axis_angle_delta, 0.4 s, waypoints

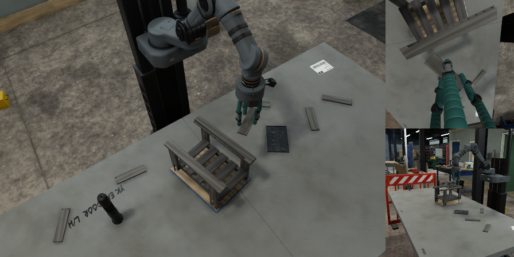R 596 59 270, 0 -3 -100, -85 -52 1, 54. Base. Camera 1177 -454 1242, -54 26 -80, 53 85 -8

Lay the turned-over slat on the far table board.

position: 4.5 -9.2 0.3; rotation: -0.03 -0.07 -1.00 10.7; gripper: 4.4
base: 0.0 0.1 0.0
